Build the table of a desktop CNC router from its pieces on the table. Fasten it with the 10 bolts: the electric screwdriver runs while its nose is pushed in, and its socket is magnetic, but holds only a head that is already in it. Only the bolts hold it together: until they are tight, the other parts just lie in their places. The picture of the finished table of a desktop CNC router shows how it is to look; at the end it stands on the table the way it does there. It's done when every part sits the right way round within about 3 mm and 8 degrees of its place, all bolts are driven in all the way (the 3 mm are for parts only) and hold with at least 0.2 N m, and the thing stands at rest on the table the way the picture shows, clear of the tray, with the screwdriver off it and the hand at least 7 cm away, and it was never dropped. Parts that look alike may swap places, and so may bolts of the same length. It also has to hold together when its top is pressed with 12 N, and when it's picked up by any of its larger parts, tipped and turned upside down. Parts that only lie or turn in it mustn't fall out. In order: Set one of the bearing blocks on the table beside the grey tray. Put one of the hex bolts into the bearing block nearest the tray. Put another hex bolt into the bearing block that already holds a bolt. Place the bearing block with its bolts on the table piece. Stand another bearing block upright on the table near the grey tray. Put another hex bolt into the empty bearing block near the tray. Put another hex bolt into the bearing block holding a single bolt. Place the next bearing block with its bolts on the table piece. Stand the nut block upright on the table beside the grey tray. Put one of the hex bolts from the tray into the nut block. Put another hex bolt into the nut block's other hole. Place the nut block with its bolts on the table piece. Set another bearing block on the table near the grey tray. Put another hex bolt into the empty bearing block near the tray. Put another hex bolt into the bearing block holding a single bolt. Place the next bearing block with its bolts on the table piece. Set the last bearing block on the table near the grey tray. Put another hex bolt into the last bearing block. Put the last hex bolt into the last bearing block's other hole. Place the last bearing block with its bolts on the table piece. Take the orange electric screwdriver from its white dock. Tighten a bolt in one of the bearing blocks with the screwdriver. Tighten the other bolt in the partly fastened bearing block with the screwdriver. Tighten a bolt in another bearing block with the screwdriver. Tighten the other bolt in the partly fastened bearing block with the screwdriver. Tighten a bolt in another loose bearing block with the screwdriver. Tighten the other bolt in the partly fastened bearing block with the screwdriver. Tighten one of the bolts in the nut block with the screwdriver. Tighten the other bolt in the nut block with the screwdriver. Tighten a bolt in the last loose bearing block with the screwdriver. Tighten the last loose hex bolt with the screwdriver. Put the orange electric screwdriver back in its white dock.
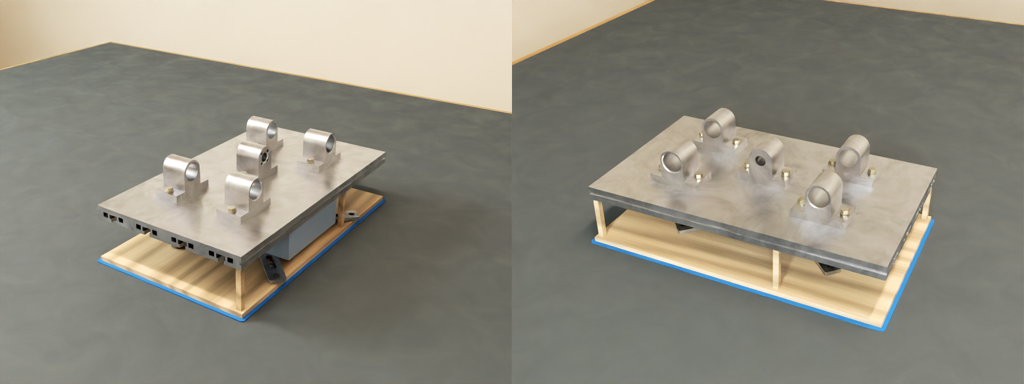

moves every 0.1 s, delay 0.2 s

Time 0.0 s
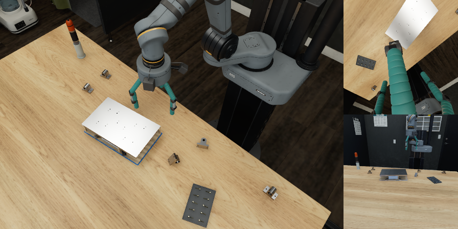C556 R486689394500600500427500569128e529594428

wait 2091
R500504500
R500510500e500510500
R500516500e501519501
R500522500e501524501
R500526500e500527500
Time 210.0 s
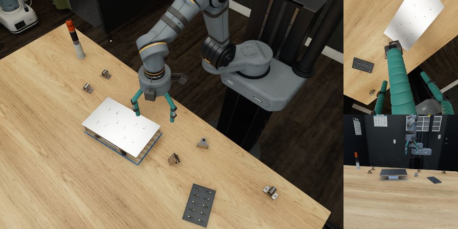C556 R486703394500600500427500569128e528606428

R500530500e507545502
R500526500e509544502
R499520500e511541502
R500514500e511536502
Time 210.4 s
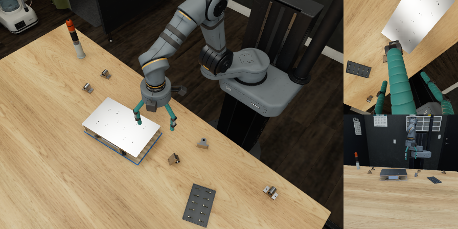C556 R486719394500600500427500569128e526619428

R500508500e510528502
Re507519501
hold
hold
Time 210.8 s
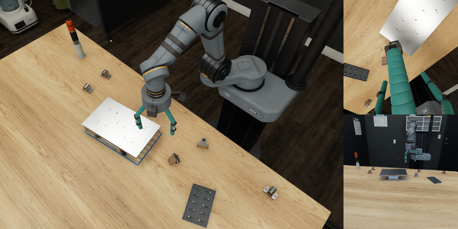C556 R486724394500600500427500569128e529628428

hold
hold
hold
hold
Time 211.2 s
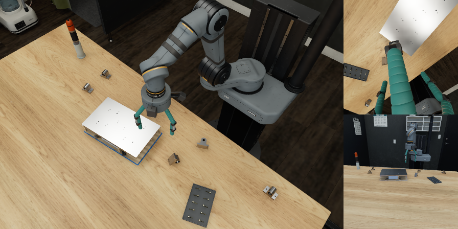C556 R486724394500600500427500569128e529628428

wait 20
R501500500500500500460
R502500499500499500460
R506501497500497500460
R513503494501494499460
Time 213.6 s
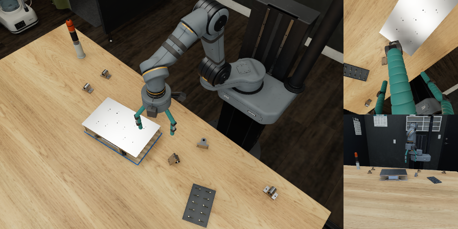C556 R487724394500600500427500568120e529628428

R522505490502490498460
R533508484502484498460
R541510479502479498460
R544511477502476498464
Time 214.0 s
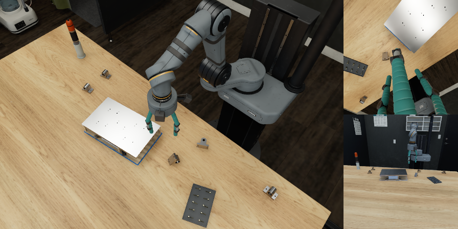C556 R494726390502600502419500559088e531628427

R544512478502475498500
R545511479501474498500
R545510478501473499500
R544510478501473499500
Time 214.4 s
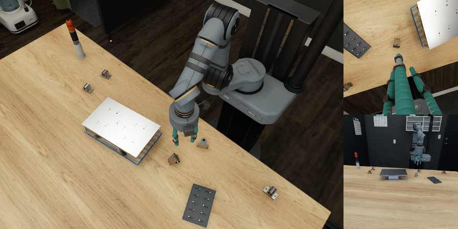C556 R515731379502600506402501521047e538627419

R543510478501473498500
R544509477500473498500
R545509477499473498500
R544510477499474498500
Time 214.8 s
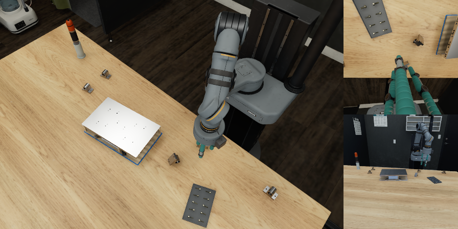C556 R535736369500600508402502479047e544628410

R543511477499474499500
R544510478499475499500
R545510479499476498500
R543510479499476498500
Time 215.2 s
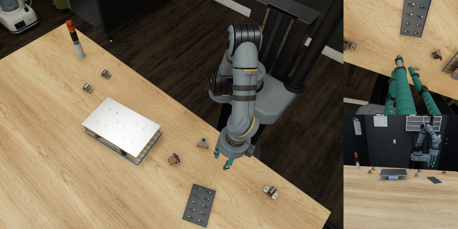C556 R551740360498600508416503446047e550629402

R543510478498477498500
R545510477498479498500
R546510477497481498500
R546510477497482498500
